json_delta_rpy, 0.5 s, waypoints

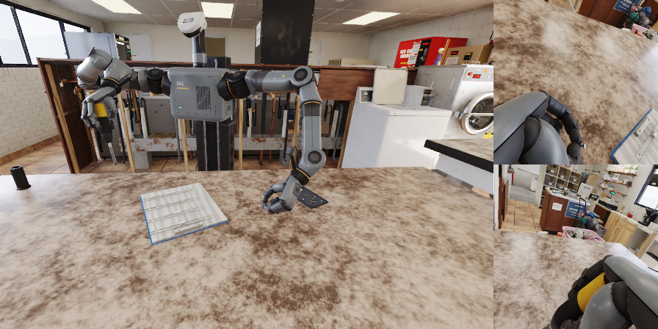R 540 -124 1064, 20 27 -94, 94 -32 11, 27, tips 17 27 123, 26 70 124, 6 70 124, -14 42 56. L 512 421 840, -2 -84 -54, -86 -26 43, 0, tips 17 -39 107, 24 -51 108, 6 -44 69, -13 -41 62. Base. Camera 1150 526 1245, -90 -23 -38, -26 97 2

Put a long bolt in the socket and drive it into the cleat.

{"right": {"position": {"x": -3.3, "y": 115.1, "z": 8.6}, "rotation": {"roll": 4.3, "pitch": -1.8, "yaw": 5.2}, "grip": 0.12, "thumb": {"thumb_x": 4.2, "thumb_y": 33.9, "thumb_z": -14.0}, "index": {"index_x": -1.0, "index_y": -16.7, "index_z": -4.4}, "middle": {"middle_x": 0.0, "middle_y": -19.0, "middle_z": -8.5}, "ring": {"ring_x": 0.1, "ring_y": 0.0, "ring_z": -0.1}}, "left": {"position": {"x": 26.6, "y": -79.7, "z": 6.9}, "rotation": {"roll": -14.7, "pitch": 0.4, "yaw": -13.1}, "thumb": {"thumb_x": 0.8, "thumb_y": -0.3, "thumb_z": -0.3}, "index": {"index_x": 0.0, "index_y": 1.7, "index_z": -1.1}, "middle": {"middle_x": 0.0, "middle_y": 0.1, "middle_z": 0.6}, "ring": {"ring_x": 0.1, "ring_y": 0.0, "ring_z": -0.1}}}
